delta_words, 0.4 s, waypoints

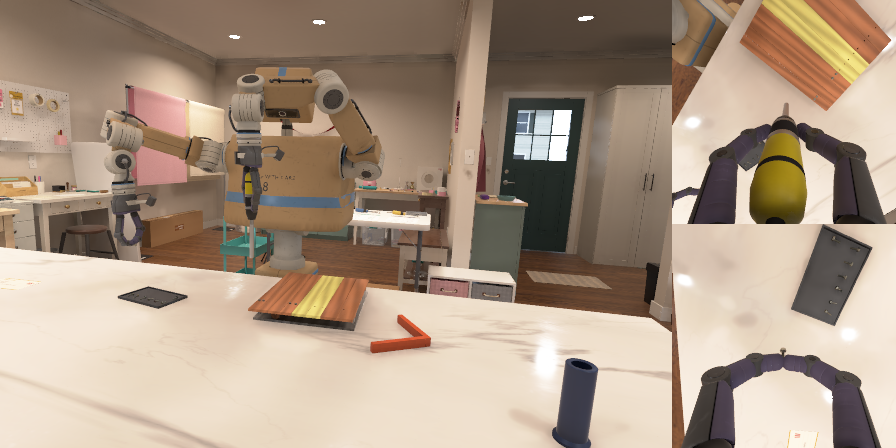R -566 262 1116, 11 99 -1, -12 0 -99, 0, tips 0 -8 130, 0 6 129. L -207 120 1006, 3 100 3, 48 1 -88, 25, tips 0 21 145, 0 -20 146. Base. Camera 378, 1 16 99, 100 -4 0

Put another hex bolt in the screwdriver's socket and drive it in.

R right 0 open 1t500503498i500496498 L left 4 up 3 away 2 ccw 2 close 15t500476489i500533483 B500500500
